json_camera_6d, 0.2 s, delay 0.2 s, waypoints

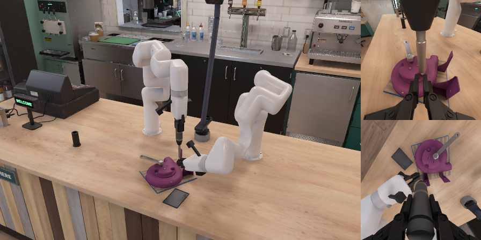R -5 22 1396, 0 90 44, -30 -42 86, 32. L 16 201 1461, -65 5 76, 71 -30 64, 8. Camera 962, 0 -90 -44
{"right": {"position": [-0.005, 0.022, 1.396], "rotation": [-0.952, 0.134, -0.274, -0.305, -0.419, 0.855], "gripper": 0.032}, "left": {"position": [0.016, 0.201, 1.461], "rotation": [-0.261, -0.952, -0.162, 0.710, -0.303, 0.635], "gripper": 0.008}}

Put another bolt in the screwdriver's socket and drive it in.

{"right": {"position": [-0.005, 0.022, 1.396], "rotation": [-0.953, 0.134, -0.273, -0.304, -0.420, 0.855], "gripper": 0.001}, "left": {"position": [0.035, 0.206, 1.443], "rotation": [-0.264, -0.952, -0.155, 0.709, -0.300, 0.638], "gripper": 0.009}}
